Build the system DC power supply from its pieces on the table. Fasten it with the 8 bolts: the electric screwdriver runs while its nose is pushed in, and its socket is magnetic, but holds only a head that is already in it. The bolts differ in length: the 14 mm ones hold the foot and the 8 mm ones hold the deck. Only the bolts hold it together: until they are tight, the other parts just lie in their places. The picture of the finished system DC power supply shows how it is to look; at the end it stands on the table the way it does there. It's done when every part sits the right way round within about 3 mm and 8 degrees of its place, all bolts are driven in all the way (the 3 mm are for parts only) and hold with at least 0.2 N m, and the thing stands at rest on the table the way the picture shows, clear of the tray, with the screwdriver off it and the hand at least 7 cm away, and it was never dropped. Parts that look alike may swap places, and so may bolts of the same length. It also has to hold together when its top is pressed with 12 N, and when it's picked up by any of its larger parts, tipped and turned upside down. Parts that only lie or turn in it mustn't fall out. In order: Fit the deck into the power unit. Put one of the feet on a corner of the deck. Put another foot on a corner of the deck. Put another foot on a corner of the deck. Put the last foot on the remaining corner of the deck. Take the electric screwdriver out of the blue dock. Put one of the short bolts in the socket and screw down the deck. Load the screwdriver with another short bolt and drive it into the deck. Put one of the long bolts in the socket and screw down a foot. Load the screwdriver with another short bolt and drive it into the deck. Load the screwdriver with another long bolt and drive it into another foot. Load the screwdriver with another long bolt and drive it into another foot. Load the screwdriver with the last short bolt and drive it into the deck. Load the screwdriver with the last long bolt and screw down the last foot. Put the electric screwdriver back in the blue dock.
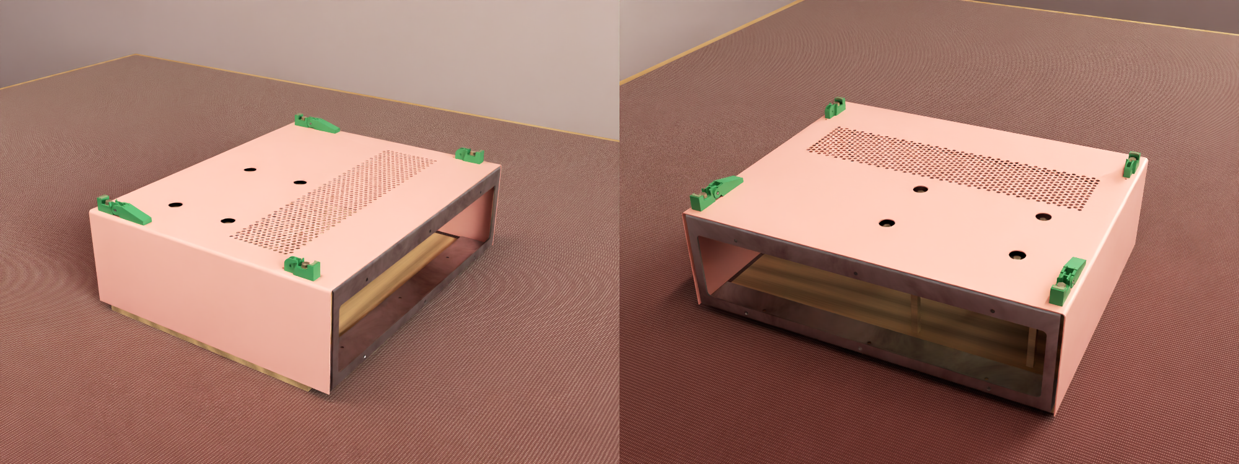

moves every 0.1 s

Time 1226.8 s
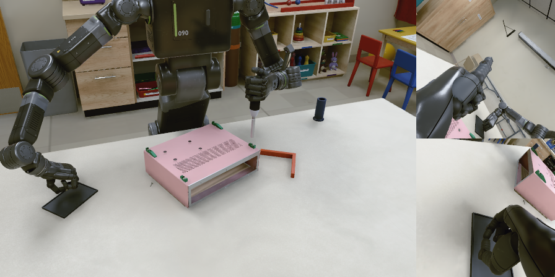C531 R384695484500600501579499562000t517539606i519552608m506543570r490541562l479539556e372613533 L522613519400494497496506600000t565405580i522462573m505469565r489470565l471455576e571644619

R501499500
hold
hold
hold
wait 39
R508496501 L503503499502501498500
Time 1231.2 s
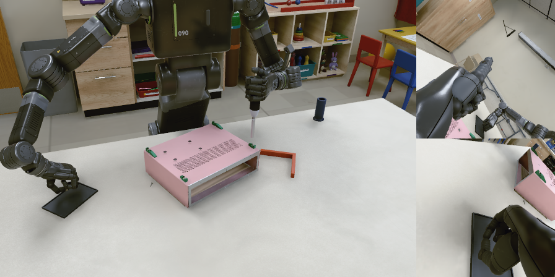C531 R384695484500600501579499562000t517539606i519552608m506543570r490541562l479539556e371613533 L522613519400494497496506600000t565405580i522462573m505469565r489470565l471455576e571644619

R520492501500501500500 L506509496505502496500
R533488500499501500500 L509515492509503493500
R544485499499502500500 L512520489513504490500
R551483500498502499500 L513523487515505489500
R553483501498502499500 L513525487515505489500
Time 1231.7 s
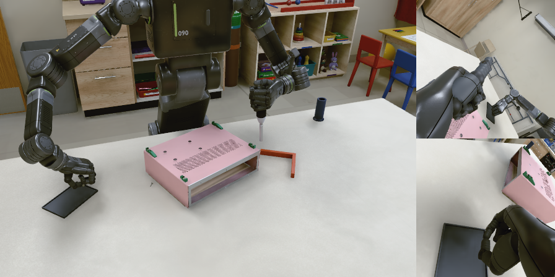C531 R401689484500600499580501560000t517539606i519552608m506543570r490541562l479539556e370612535 L526622515400506503502489599000t565405580i522462573m505469565r489470565l471455576e580639614

R553483502 L512526487515505489500
R553482501499501499500 L512525487515505489500
R553481501498502499500e507504493 L512525486515505489500
R553481501 L512525486515505489500
R554480501498502499500 L512525487515506488500
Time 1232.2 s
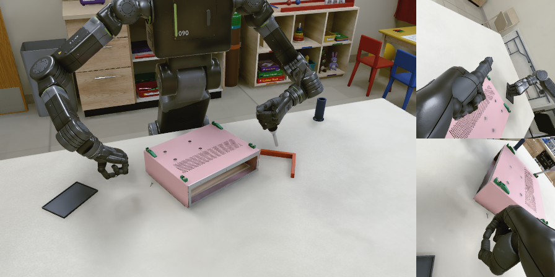C531 R428681485500600497581502558000t517539606i519552608m506543570r490541562l479539556e373615533 L532637509403520516507462592000t565405580i522462573m505469565r489470565l471455576e589633601

R554481500498502499500 L512524488515506488500
R554482501498502500500 L512524487515505488500
R555483501498502500500 L512525487515505488500
R553483501 L511525487515505489500
R553482501498501499500 L511526488515506489500
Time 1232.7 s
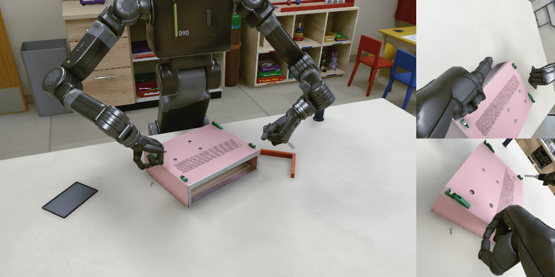C531 R456672485500600493583503555000t517539606i519552608m506543570r490541562l479539556e385621526 L539651503410530532507437578000t565405580i522462573m505469565r489470565l471455576e590628585

R553481502498502499500 L511526488515506488500
R554481503498502499500 L511525487515505488500
R554481503498502499500 L510524487515505488500
R553482502498501499500 L510523487514505488500
R552481501498501500500 L508520489512505490500
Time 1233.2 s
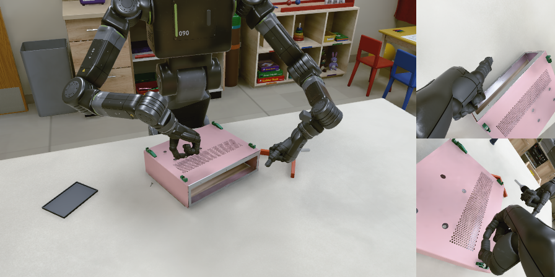C531 R484663485501600490585504553000t517539606i519552608m506543570r490541562l479539556e403626517 L545665496420534549500418558000t565405580i522462573m505469565r489470565l471455576e585622566

R552480502498502500500 L506515492509504492500
R551479503498502499500 L503509496505502494500
R550480503498502499500
R551480502497502499500 L500499501500500498500
R552480502
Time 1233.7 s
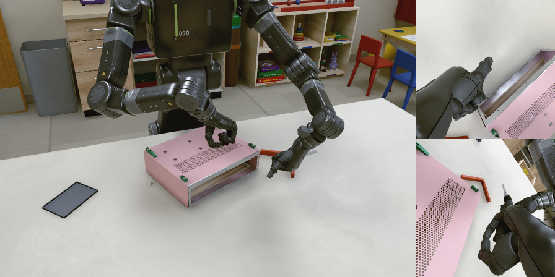C531 R510653486501599487587506550000t517539606i519552608m506543570r490541562l479539556e425625509 L547670494424535555497413550000t565405580i522462573m505469565r489470565l471455576e581619558

R551480501498501499500
R550481501498502499500
R543484501
R533487501498501500500
R519491501
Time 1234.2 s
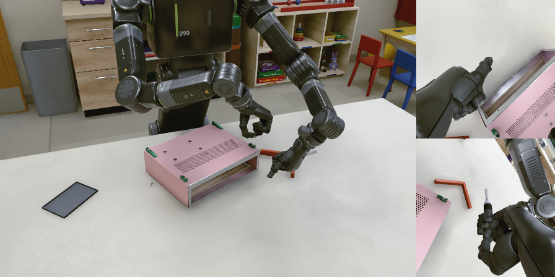C531 R534645486500599485588507548000t517539606i519552608m506543570r490541562l479539556e446618506 L547670494424535555497414550000t565405580i522462573m505469565r489470565l471455576e581619558

R507495501
hold
hold
R498499501500500499500
hold
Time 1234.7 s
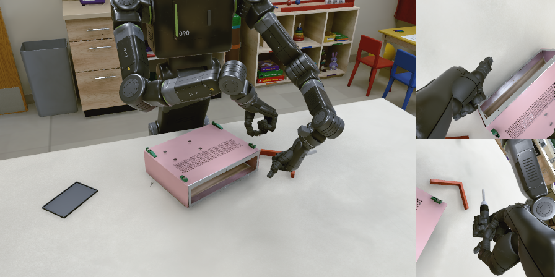C531 R536644486501599484588507547000t517539606i519552608m506543570r490541562l479539556e448618506 L547670494424535555497414550000t565405580i522462573m505469565r489470565l471455576e581619558

hold
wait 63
L500496498500499499500
L505491491499495500500
L512483483498490501500
L519476476497486503500
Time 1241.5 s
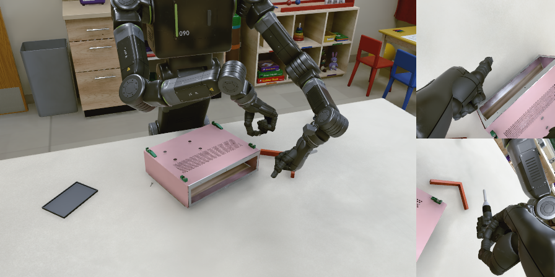C531 R536644486501599484588507547000t517539606i519552608m506543570r490541562l479539556e448618506 L549667491420534550495414551000t565405580i522462573m505469565r489470565l471455576e582618558

L523470472497483504500
L523468469497481504500
L522469469497481504500
L522468468496481504500
L522467468496481504500
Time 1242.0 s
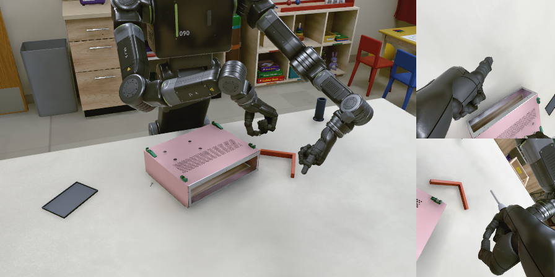C531 R536644486501599484588507547000t517539606i519552608m506543570r490541562l479539556e448618506 L561652474406529520486416553000t565405580i522462573m505469565r489470565l471455576e584612555

L521467467496480504500
L516468467496481504500
L506471467497481504500
R495498500500501500500 L495472465497481504500e497495494
R483498497499505499500 L482477465497481504500
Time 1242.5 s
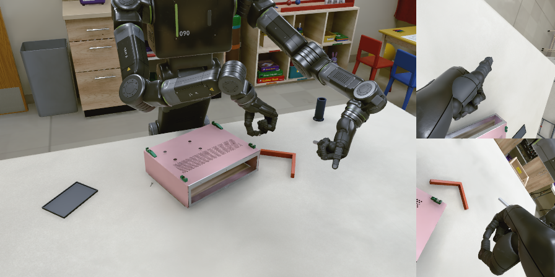C531 R536644486501599484588507547000t517539606i519552608m506543570r490541562l479539556e448618506 L568637455403520485475418552000t565405580i522462573m505469565r489470565l471455576e585607551

R468498493498510498500 L472479465496481504500
R454498490498514497500 L463481465497481504500
R449502486498517496500 L459481466497482504500
R453512483498519496500 L458482466497483504500
R463525481498518496500 L462485468497484503500
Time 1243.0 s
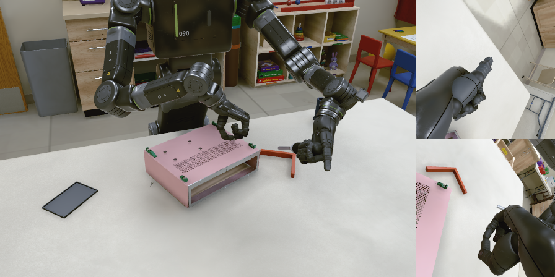C531 R515646480502598480597503523000t517539606i519552608m506543570r490541562l479539556e426624509 L551627435411511455466419548000t565405580i522462573m505469565r489470565l471455576e577611548

R482538481498515497500 L470488474498487503500e482497488
R498547482498511498500 L480491483499490502500
R509551484498509498500 L491495493
R513551484498508498500
R514551486498508498500
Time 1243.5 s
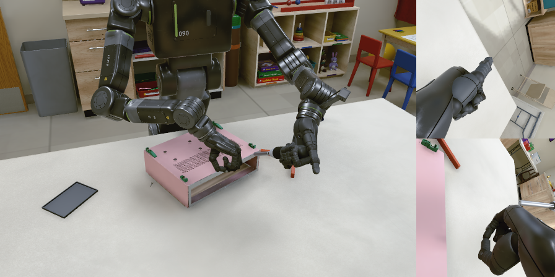C531 R513670470502597478600499503000t517539606i519552608m506543570r490541562l479539556e423632517 L543624426418506442462419545000t565405580i522462573m505469565r489470565l471455576e572611545

R512547488498507499500 L500498502501500500500
R509539491498505499500
R507527494499503499500 L499498501
R504513498499502499500
hold
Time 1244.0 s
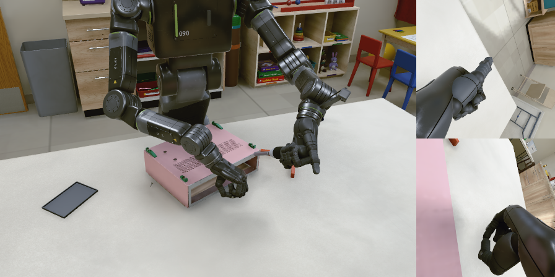C531 R517687466501597476600497494000t517539606i519552608m506543570r490541562l479539556e430636521 L543624426418506442462419545000t565405580i522462573m505469565r489470565l471455576e572611545

hold
L499498502501500500500
hold
L500498501
hold
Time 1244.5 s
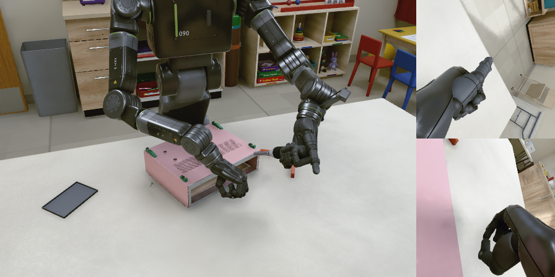C531 R517687466501597476600497494000t517539606i519552608m506543570r490541562l479539556e430636521 L543624426419506442463419544000t565405580i522462573m505469565r489470565l471455576e572611545

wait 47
R499497501
R498488504500497501500t501504498i501496498m500500499r500500499l500501499
R498475507499494501500m500500497r500500497l500501498
R497461511499491502500
R496452515499490502500m500500497r500500497l501501498
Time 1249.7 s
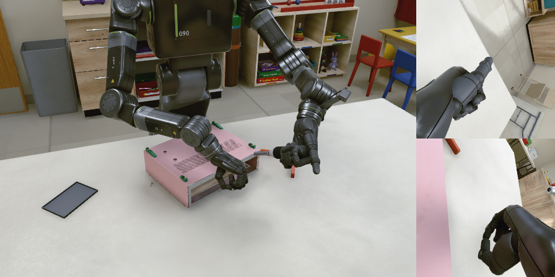C531 R517678468502597475600499501000t518540606i520552608m506543568r490541560l478540555e427634519 L543624426418506442463419544000t565405580i522462573m505469565r489470565l471455576e572611544

R497447516499488503500m500500497r500501497l501501498
R497445516499488503500m500500497l500501498
R498445515499488503500r500501498l500500498
R500447514499487503500m500501498l500500498
R509462509499486503500r499501499
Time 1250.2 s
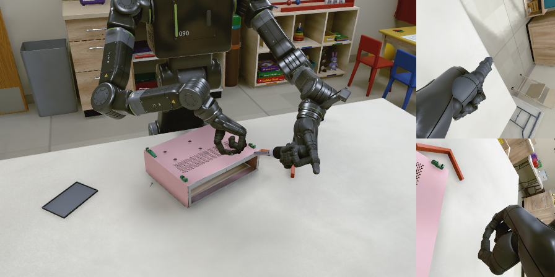C531 R516651475503596472597503522000t518540606i520552608m506544564r490542557l479541552e425626510 L543624426418506442463419544000t565405580i522462573m505469565r489470565l471455576e572611545

R517480503499486503500
R522498498499488503500m500501499
R521508494499491502500r500501499
R519512494499493502500
R516510495499494501500
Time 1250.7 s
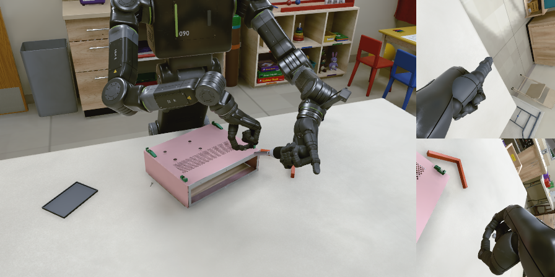C531 R526650473504596471591508541000t518540606i520552608m506545563r490543556l478541551e436620506 L543624426418506442463419544000t565405580i522462573m505469565r489470565l471455576e572611544

R510506497
hold
hold
hold
hold
